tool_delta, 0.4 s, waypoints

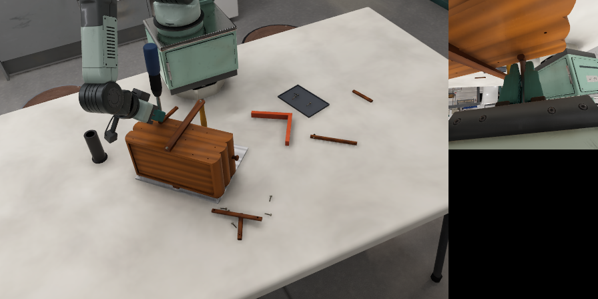R -237 733 882, 37 74 56, -84 0 54, 11. Camera 920, -5 70 71, 100 8 0

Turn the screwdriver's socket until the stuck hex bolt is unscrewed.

R499496501480501477490
